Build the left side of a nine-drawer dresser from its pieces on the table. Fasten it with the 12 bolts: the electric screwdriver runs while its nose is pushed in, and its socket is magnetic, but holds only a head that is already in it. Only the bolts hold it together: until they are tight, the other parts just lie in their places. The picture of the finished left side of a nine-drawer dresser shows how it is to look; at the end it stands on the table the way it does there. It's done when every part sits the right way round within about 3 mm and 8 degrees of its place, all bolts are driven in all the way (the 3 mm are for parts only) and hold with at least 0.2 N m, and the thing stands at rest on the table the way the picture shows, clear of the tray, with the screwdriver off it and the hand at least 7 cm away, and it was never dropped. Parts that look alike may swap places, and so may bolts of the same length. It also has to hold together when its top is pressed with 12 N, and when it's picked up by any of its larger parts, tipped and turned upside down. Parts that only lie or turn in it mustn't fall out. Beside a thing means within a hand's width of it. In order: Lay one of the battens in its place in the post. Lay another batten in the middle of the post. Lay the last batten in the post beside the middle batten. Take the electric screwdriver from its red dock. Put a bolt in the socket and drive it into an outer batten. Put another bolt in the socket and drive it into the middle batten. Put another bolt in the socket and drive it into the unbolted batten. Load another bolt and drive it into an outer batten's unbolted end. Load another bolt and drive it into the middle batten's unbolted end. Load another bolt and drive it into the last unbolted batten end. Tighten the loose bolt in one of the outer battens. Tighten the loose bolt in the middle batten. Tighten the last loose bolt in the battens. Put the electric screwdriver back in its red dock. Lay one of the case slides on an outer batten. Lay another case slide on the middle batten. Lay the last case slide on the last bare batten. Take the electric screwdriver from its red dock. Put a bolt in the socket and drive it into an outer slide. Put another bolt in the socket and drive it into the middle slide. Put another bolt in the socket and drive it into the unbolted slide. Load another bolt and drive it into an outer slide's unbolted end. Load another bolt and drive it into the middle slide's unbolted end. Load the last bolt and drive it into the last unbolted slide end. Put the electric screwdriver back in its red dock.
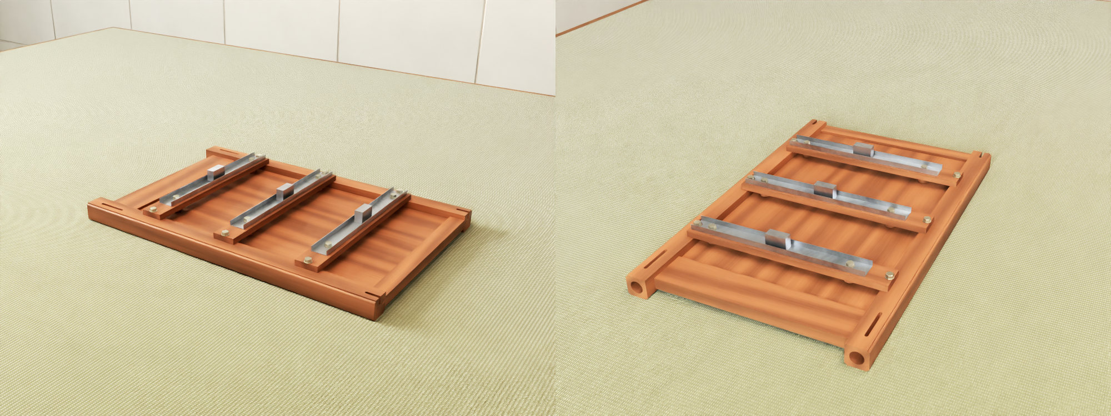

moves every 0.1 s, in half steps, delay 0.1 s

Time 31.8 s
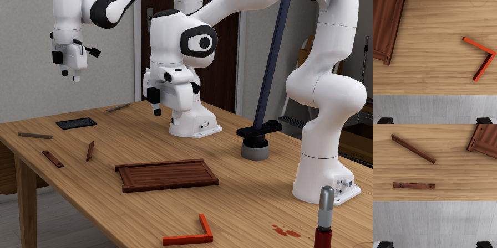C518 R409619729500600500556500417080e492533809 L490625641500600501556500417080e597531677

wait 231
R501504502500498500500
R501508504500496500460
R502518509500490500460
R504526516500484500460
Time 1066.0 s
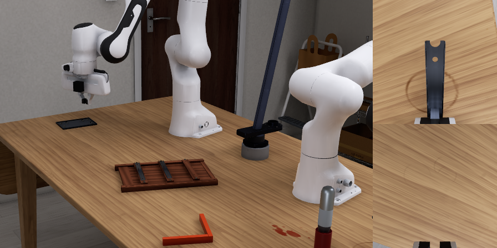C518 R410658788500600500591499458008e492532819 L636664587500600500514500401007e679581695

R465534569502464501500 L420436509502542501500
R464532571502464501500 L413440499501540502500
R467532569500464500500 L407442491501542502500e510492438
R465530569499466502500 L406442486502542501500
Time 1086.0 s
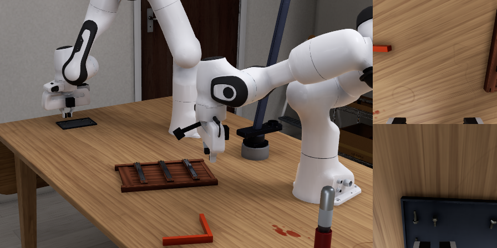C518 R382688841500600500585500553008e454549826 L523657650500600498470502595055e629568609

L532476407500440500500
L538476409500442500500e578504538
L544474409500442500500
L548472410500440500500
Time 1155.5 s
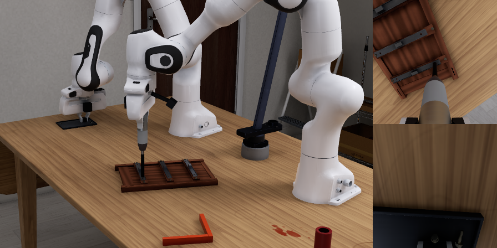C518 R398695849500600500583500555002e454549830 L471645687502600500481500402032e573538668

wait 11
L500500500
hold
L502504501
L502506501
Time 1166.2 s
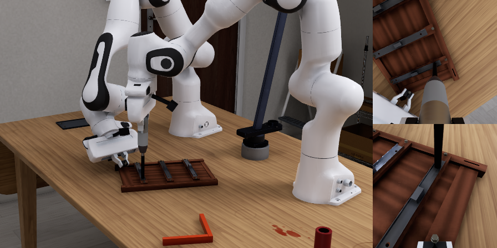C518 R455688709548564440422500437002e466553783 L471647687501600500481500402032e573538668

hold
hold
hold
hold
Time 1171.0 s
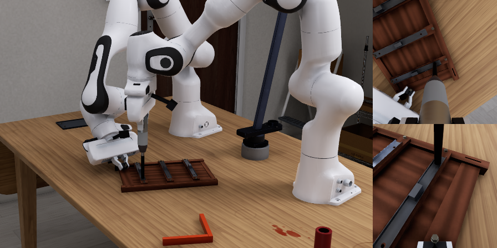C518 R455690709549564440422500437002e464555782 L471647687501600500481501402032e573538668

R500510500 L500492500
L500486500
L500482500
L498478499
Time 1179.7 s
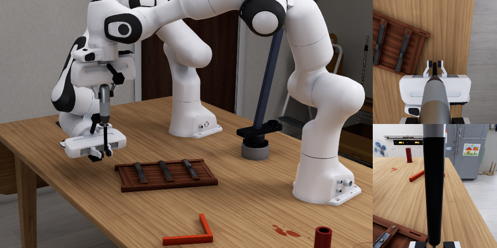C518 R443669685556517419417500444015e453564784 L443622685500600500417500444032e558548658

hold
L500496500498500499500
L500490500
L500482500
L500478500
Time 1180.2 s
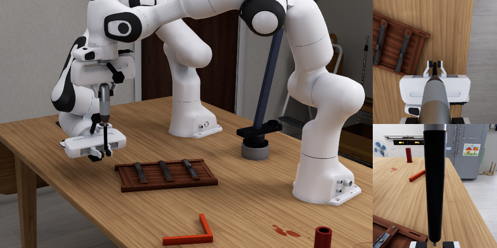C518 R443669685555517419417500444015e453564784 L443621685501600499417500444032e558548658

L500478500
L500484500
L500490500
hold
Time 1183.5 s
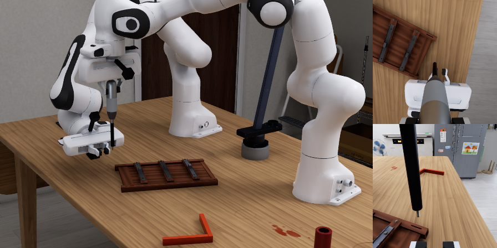C518 R439669691554520418417500445015e454560788 L451620686501600499425500433032e567542662

R467504582516502511496 L569518512501470498500
R462504591519502512500 L572518511501468498500
R464504594521502515500 L570514510500468500500
R461504595522502517500 L569512508498470499500
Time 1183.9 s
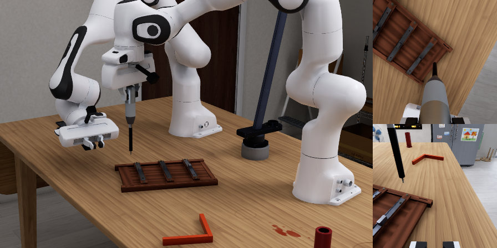C518 R432669709550534420416499446011e458553794 L466625688501600500443500418032e579535671

R459504596524502518500 L569512508499470498500
R457502596524502518500 L571516509501470498500
R458500598525504516500 L569520508500470500500
R458500598525504516500 L562526510498472499500
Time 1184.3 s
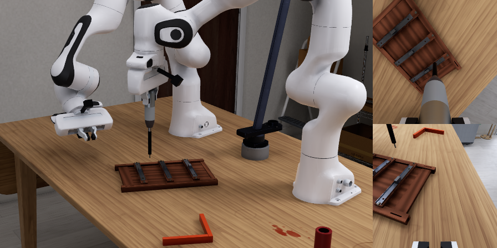C518 R423670729543552426415497448011e463546801 L480628690501600500464501407032e592532682

R460502599524502518500 L552532509498478499500
R461504597524502518500 L539534508500484500500
R461502595523502515500 L526530504500488500500
R461502597523504515500 L515524500
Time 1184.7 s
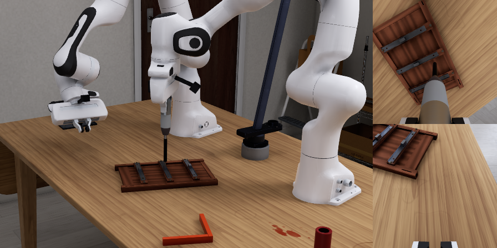C518 R414670750534569436413495450011e468542806 L490635692501600500479500402032e597532686

R460504599524504518500 L506516500
R458504600524504518500 L502508501500500500500
R458502600525502516500
R458502600525502516500
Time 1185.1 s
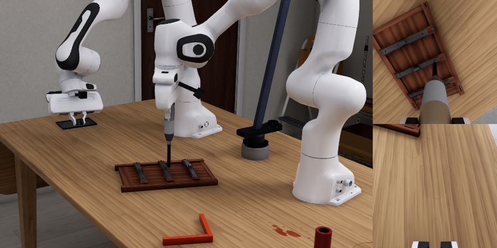C518 R406671772523582447413493452011e470540811 L492639692501600500481500402032e596532686

R456504598524504518500
R456508598524504518500
R458512598524504518500
R458518598525504516500
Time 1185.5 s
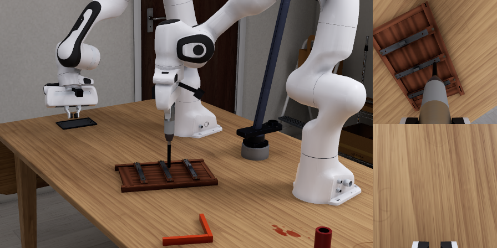C518 R397672793511591461412491452011e470539814 L492639692501600500481500402032e596532686

R458522598525504516500
R459526596524504518500
R459528594522502517500
R463532589523502515500
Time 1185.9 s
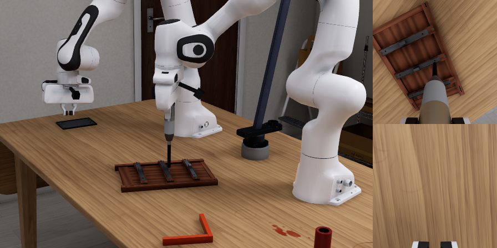C518 R388677813499597477412488453011e464542815 L492639692501600500481500402032e597532686

R465536581521504515500
R472534567517504511500
R480530553514502508500
R486524533510502507500
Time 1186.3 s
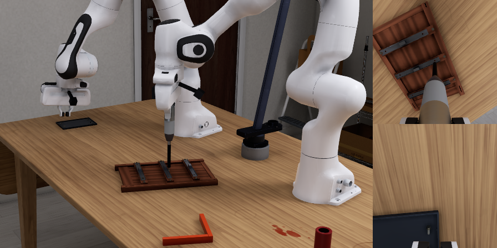C518 R382683829491599490413487453011e457548815 L492639692501600500481500402032e597532686

R492520519
R496512507
hold
hold
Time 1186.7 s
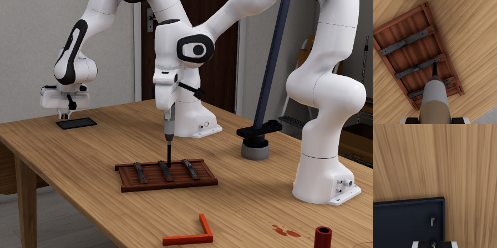C518 R380687833488599493412486454011e454550815 L492639692501600500481500402032e596532686

hold
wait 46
R501500498500496500489 L498500499
R501502498502492499500 L498502499
R499502496503486497500 L500506500
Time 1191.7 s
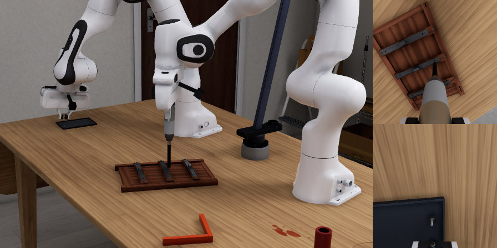C518 R380687833488599493413486452000e454550815 L492639692501600500481500402032e596532685

R500502492506476493500 L500508500
R501502490507470492500 L500510500
R500504487507466492500 L500510500
R498504491507466492500 L499510502
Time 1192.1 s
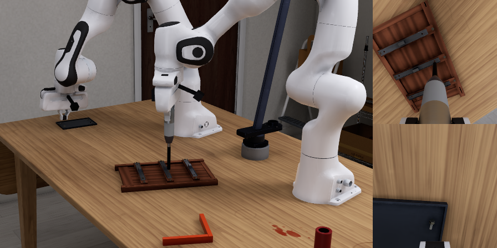C518 R380687831494600495423493436000e453550813 L492641692501600500481500402032e595532684

R499506489506468493500 L498508501
R500510492506476495500 L498504499
R499516496503486497500 L498502499
R499518498501494498500
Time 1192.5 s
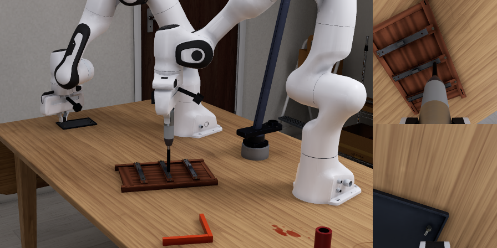C518 R380689829500600499438499421000e452552811 L491643692501600500481500402032e593532683

R500518500
R500514500500500500500
R500510500
hold
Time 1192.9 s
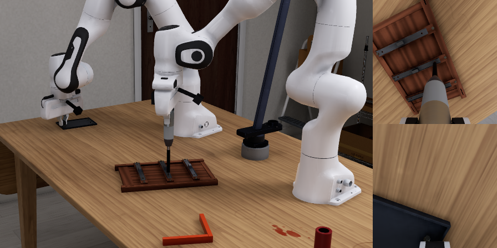C518 R380693829501600499440500420000e450554811 L491643692501600500481500402032e593532683

R498502499
hold
R500504500
R502504501
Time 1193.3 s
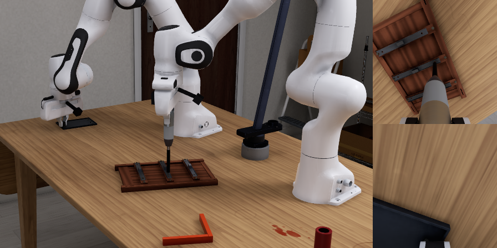C518 R380693829500600499440500420000e450554811 L491643692501600500481500402032e593532683

R504504501
R505504504
R507502504
R509502505
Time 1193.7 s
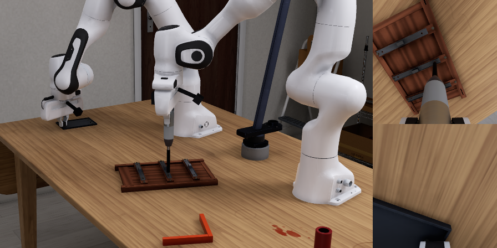C518 R380693829500600500440500420000e450554812 L491643692501600500481500402032e593532683

R508502507
R508502507
R508500507
R509502505
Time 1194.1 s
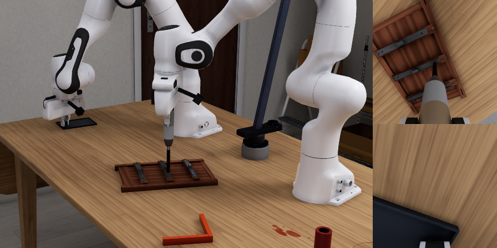C518 R382693831500600499440500420000e450553812 L491643692501600500481500402032e593532683

R510502507
R511502505
R508502507
R507502506
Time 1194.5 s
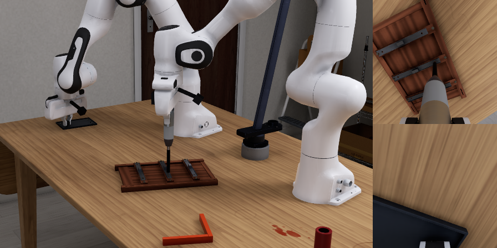C518 R384693832500600499440500420000e451553813 L491643692501600500481500402032e593532683

R508502507
R508504507
R507502506
R508502507
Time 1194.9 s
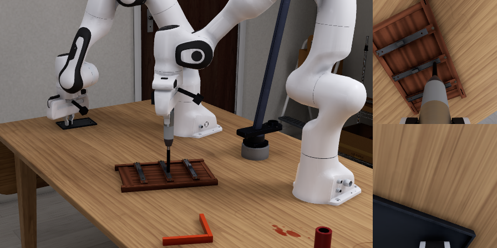C518 R385693833500600499440500420000e451552814 L491643692501600500481500402032e593532683

R508502507
R507502506
hold
R502500501
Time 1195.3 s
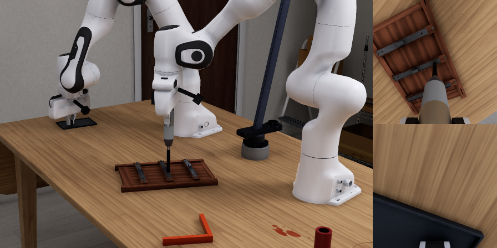C518 R387693835500600499439500420000e452552814 L491643692501600500481500402032e593532683

R502496501
R502492501
R500492500
R500492500
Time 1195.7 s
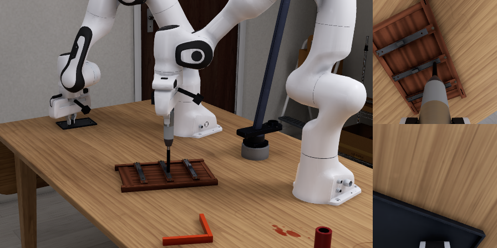C518 R387692835500600499440500420000e452551814 L491643692501600500481500402032e593532683

R500492500
R498488499
R496484501
R491482502500500500514
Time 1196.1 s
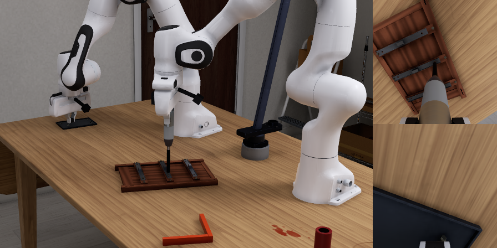C518 R387690835500600499440500420000e454550814 L491643692501600500481500402032e593532683

R487486500500500500511
R486490498
R486494498
R490496499
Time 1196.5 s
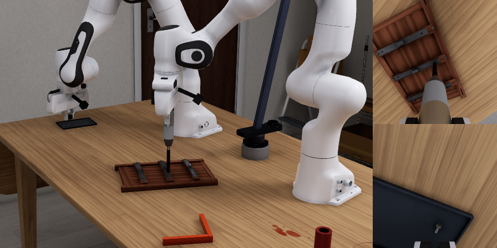C518 R384687835500600499440500420011e455549814 L491643692501600500481500402032e593532683

hold
hold
hold
hold
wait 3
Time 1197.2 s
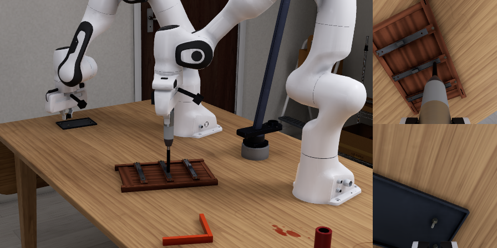C518 R383687835500600499440500420011e455549814 L491643692501600500481500402032e593532683

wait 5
L502498499
hold
hold
L500498500
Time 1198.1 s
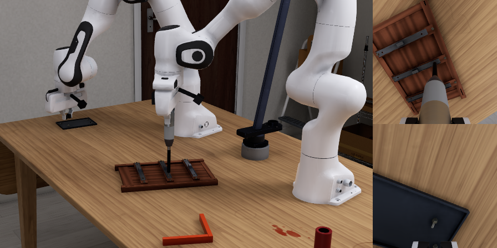C518 R383687835500600499440500420011e455549814 L492643692501600500481500402032e593532683

hold
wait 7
L499498502
hold
hold
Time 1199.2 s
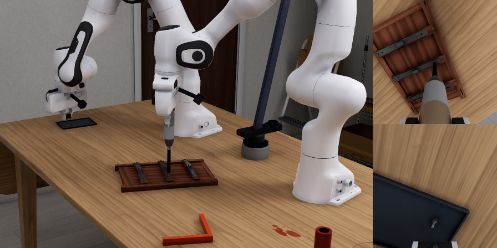C518 R383687835500600499440500420011e455549814 L492643692501600500481500402032e593532683

hold
hold
hold
hold
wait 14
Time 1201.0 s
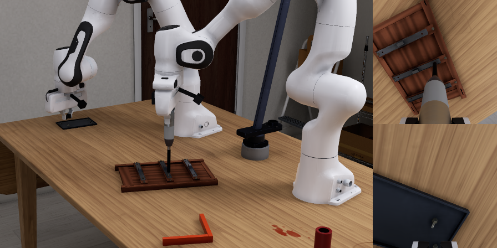C518 R383687835500600499440500420011e455549814 L492643692501600500481500402032e593532683

hold
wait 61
R499500502500504500500
R499500502500512500500
R499502504500520500500
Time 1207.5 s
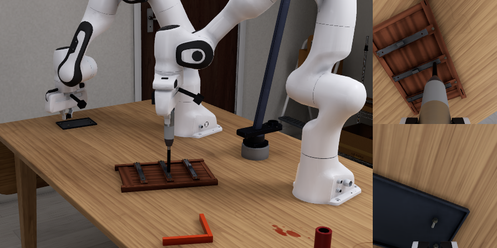C518 R383687835500600499436500423011e455549814 L492643692501600500481500402032e593532683

R496506505500526500500
R498510506500526500500
R499514504500522500500
R498518501500514500500
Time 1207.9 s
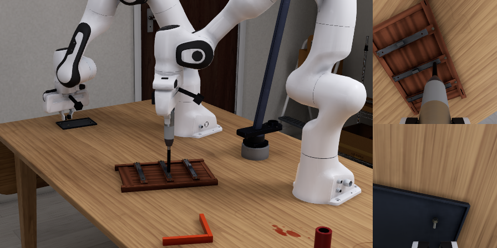C518 R383689836500600499423500436011e453551813 L492643692501600500481500402032e593532683

R498522499500506500500
R500520500
R501514502
R499510502
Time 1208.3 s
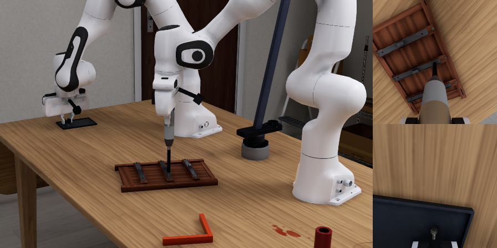C518 R383693836500600499422500438011e450553813 L492643692501600500481500402032e593532683

R500508500
hold
R500502500
hold
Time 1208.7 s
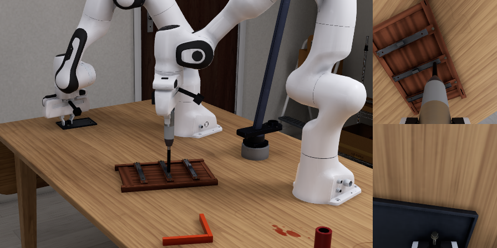C518 R383694836500600499422500438011e449554813 L492643692501600500481500402032e593532683

R500502500
hold
R500502500
hold
R500502500
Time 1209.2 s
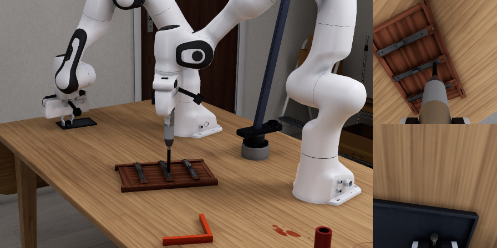C518 R383695836500600499422500438011e449555813 L492643692501600500481500402032e593532683

hold
hold
R500502500
R500502500500500500489
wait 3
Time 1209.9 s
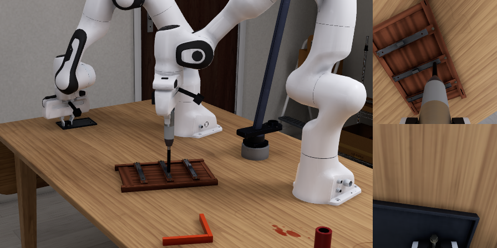C518 R383695836500600499422500438003e449555813 L492643692501600500481500402032e593532683

hold
hold
hold
hold
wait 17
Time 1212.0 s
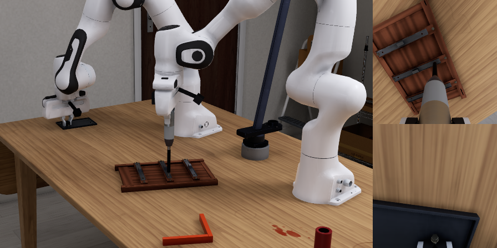C518 R383695836500600499422500438002e449555813 L492643692501600500481500402032e593532683

hold
hold
hold
hold
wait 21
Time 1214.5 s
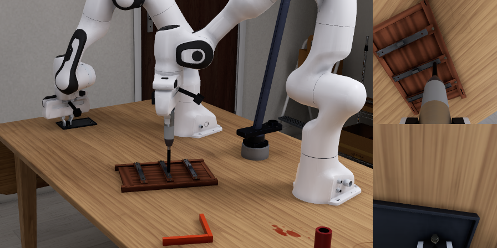C518 R383695836500600499422500438002e449555813 L492643692501600500481500402032e593532683

hold
hold
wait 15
L500500500
hold
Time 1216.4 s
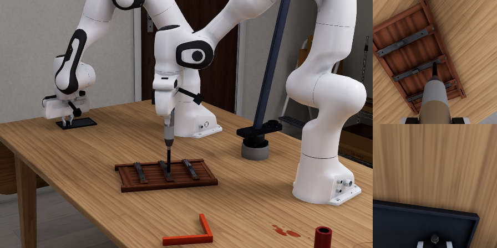C518 R383695836500600499422500438002e449555813 L492643692501600500481500402032e593532683

L500500500
L500502500
hold
L500502500
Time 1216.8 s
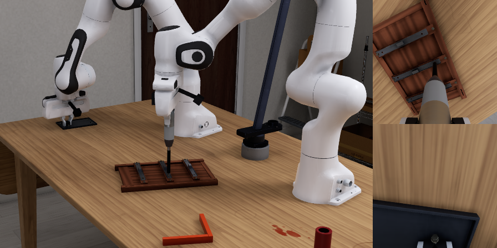C518 R383695836500600499422500438002e449555813 L492644692501600500481500402032e593532683

L498502499
hold
hold
hold
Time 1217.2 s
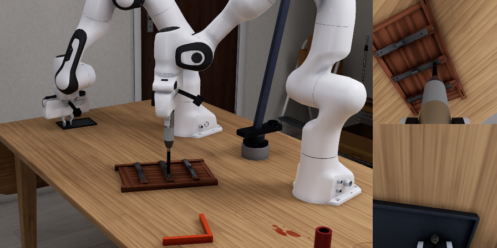C518 R383695836500600499422500438002e449555813 L491644692501600500481500402032e592532682

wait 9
L500500500
L500502500
L500504500
hold
L500502500
